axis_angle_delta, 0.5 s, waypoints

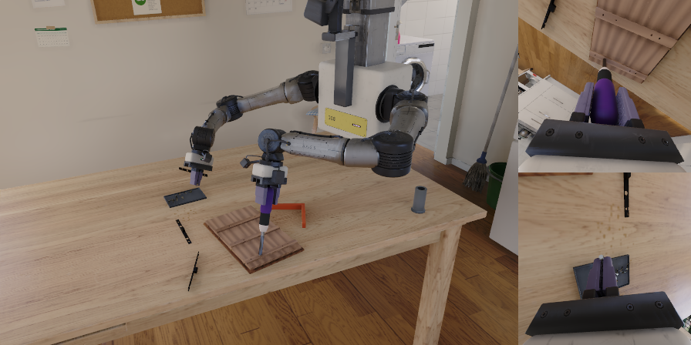R 611 -256 91, 44 22 -87, 90 -10 43, 2. L 585 154 180, 32 16 -93, -95 0 -32, 35. Base. Camera 1200 984 763, -52 -73 -43, -80 60 -4

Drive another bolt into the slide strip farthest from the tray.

right position: -2.3 4.8 1.6; rotation: 0.85 -0.52 0.09 22.4; gripper: 0.3
left position: -0.3 -0.3 2.9; rotation: 0.77 0.62 0.16 0.5; gripper: 0.1
base: 0.0 0.0 0.0
